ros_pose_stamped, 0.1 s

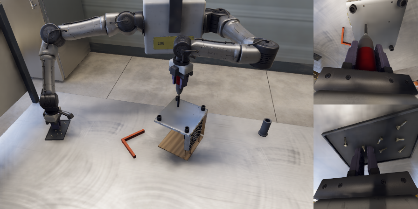R 289 -646 16, 0 -6 -100, 99 -11 0, 11. L 385 -3 334, 1 -1 -100, 79 61 0, 34. Base. Camera 1281 -154 960, -77 4 -64, 6 100 -1
right_pose: {position: {x: 0.2895, y: -0.6461, z: 0.0161}, orientation: {x: 0.744, y: 0.667, z: -0.023, w: 0.022}}
right_gripper: {position: 0.0108}
left_pose: {position: {x: 0.3852, y: -0.0033, z: 0.3337}, orientation: {x: 0.443, y: 0.896, z: -0.002, w: 0.004}}
left_gripper: {position: 0.0337}
base: {forward: 0.0000, left: 0.0000, turn_left: 0.000}

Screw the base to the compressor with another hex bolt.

right_pose: {position: {x: 0.2897, y: -0.6466, z: 0.0150}, orientation: {x: 0.744, y: 0.667, z: -0.024, w: 0.023}}
right_gripper: {position: 0.0106}
left_pose: {position: {x: 0.3845, y: -0.0025, z: 0.3307}, orientation: {x: 0.443, y: 0.896, z: -0.002, w: 0.004}}
left_gripper: {position: 0.0000}
